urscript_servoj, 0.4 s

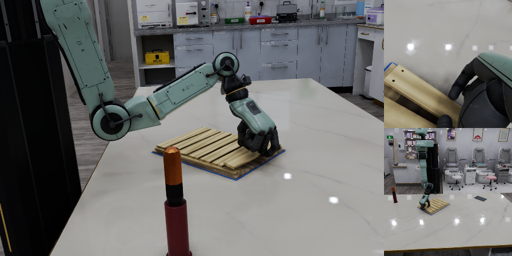R joints -47 6 108 -25 -98 56, 451 297 22, -14 6 -99, 95 -27 -15, 16, tips 23 32 129, 23 80 130, 8 54 76, -13 52 67. Torso joints 608. Base. Camera 798 -665 445, -47 82 -32, 87 48 -5
servoj([-0.8128, 0.1087, 1.8833, -0.4280, -1.7179, 0.9755])
rq_move(219)
set_thumb([0.023, 0.032, 0.129])
set_index([0.023, 0.080, 0.130])
set_middle([0.008, 0.054, 0.076])
set_ring([-0.013, 0.052, 0.067])
set_torso([0.608])
set_base([0.000, 0.000, 0.0000])

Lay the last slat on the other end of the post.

servoj([-0.8128, 0.1101, 1.8862, -0.4284, -1.7218, 0.9737])
rq_move(252)
set_thumb([0.023, 0.038, 0.127])
set_index([0.024, 0.075, 0.128])
set_middle([0.008, 0.055, 0.076])
set_torso([0.603])
set_base([0.000, 0.000, -0.0002])
